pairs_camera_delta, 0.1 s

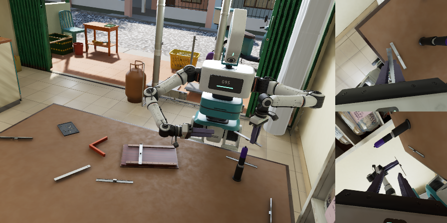R 240 122 1445, 100 7 6, -8 38 92, 50. L 497 169 1499, -9 88 46, -73 25 -63, 16. Base. Camera 1703, 9 -88 -46

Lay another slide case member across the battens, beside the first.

L: position x=-9 y=+1 z=-3 rotation rx=+0.0 ry=-2.1 rz=+4.1 grip=-7 | base forward=+0 left=+0 turn_left=+0.0
